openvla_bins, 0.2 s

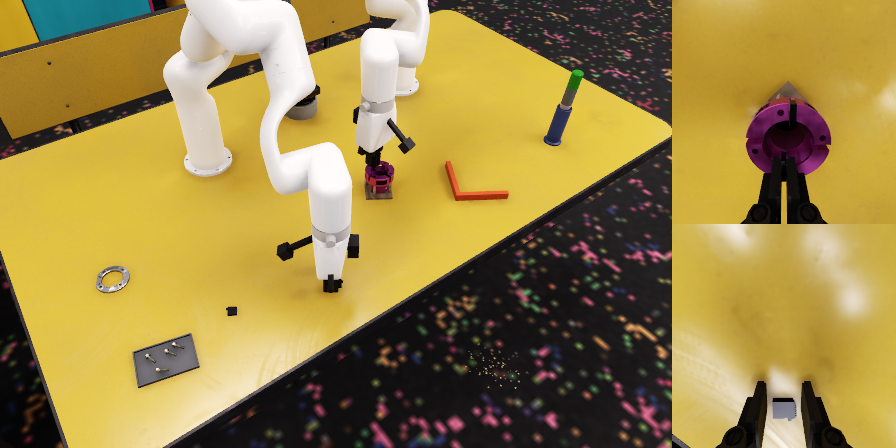R -11 112 1118, -1 69 73, 0 -73 69, 31. L 91 -165 1287, -1 69 72, -67 53 -52, 4. Camera 1674, 1 -69 -73

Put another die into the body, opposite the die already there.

128 128 128 128 128 128 87 128 129 127 128 128 128 0
